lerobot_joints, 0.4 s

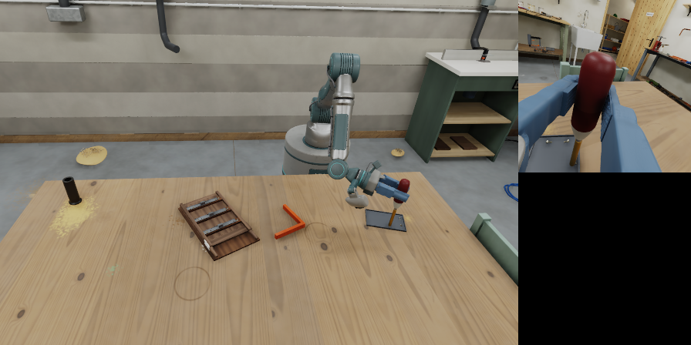R joints 10 38 113 106 72 29, 658 116 930, 54 83 -15, 83 -55 -1, 32. Torso joints 55. Base. Camera 1516 -536 1654, -82 12 -56, 13 99 3
{"j1.pos": 10.1, "j2.pos": 38.1, "j3.pos": 112.6, "j4.pos": 106.3, "j5.pos": 71.8, "j6.pos": 28.8, "grip.pos": 36, "t1.pos": 54.5, "forward.pos": 0.0, "left.pos": 0.0, "turn_left.pos": 0.0}

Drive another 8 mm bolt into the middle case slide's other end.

{"j1.pos": 9.8, "j2.pos": 36.7, "j3.pos": 112.6, "j4.pos": 104.9, "j5.pos": 71.4, "j6.pos": 28.2, "grip.pos": 26, "t1.pos": 54.6, "forward.pos": 0.0, "left.pos": 0.0, "turn_left.pos": 0.0}
